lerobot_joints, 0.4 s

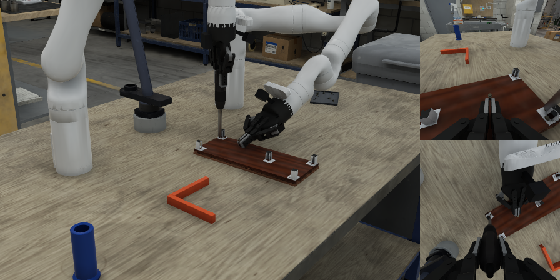R joints 47 23 -24 102 11 57 -14, 240 43 198, 1 0 -100, 87 -49 0, 28. L joints -36 86 -62 121 23 15 88, 340 32 42, -23 -85 -47, -97 26 0, 2. Camera 1074 -1027 571, -58 72 -38, 77 63 1
{"right_j1.pos": 46.9, "right_j2.pos": 22.9, "right_j3.pos": -23.8, "right_j4.pos": 101.7, "right_j5.pos": 11.1, "right_j6.pos": 57.4, "right_j7.pos": -14.0, "right_grip.pos": 33, "left_j1.pos": -35.5, "left_j2.pos": 86.4, "left_j3.pos": -61.6, "left_j4.pos": 121.2, "left_j5.pos": 22.7, "left_j6.pos": 15.4, "left_j7.pos": 87.6, "left_grip.pos": 2}

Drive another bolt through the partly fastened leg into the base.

{"right_j1.pos": 46.9, "right_j2.pos": 23.0, "right_j3.pos": -23.8, "right_j4.pos": 101.8, "right_j5.pos": 11.1, "right_j6.pos": 57.3, "right_j7.pos": -14.0, "right_grip.pos": 0, "left_j1.pos": -35.4, "left_j2.pos": 87.2, "left_j3.pos": -61.0, "left_j4.pos": 120.9, "left_j5.pos": 23.2, "left_j6.pos": 15.2, "left_j7.pos": 88.0, "left_grip.pos": 0}
